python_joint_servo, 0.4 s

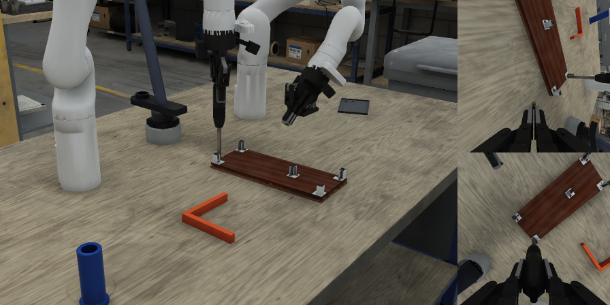R joints 39 13 -21 115 7 53 -12, 244 -44 199, 1 0 -100, 79 -61 0, 28. L joints -48 51 -53 134 -3 24 29, 299 188 85, -16 -65 -74, -32 -67 66, 2. Camera 1074 -1027 571, -58 72 -38, 77 63 1
right.servo_j([0.689, 0.232, -0.373, 2.000, 0.115, 0.921, -0.205])
right.gripper.move(0.028)
left.servo_j([-0.844, 0.899, -0.926, 2.343, -0.046, 0.413, 0.503])
left.gripper.move(0.002)

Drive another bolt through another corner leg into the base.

right.servo_j([0.689, 0.232, -0.373, 1.998, 0.114, 0.924, -0.205])
right.gripper.move(0.000)
left.servo_j([-0.707, 1.155, -1.038, 2.319, 0.189, 0.242, 0.803])
left.gripper.move(0.000)
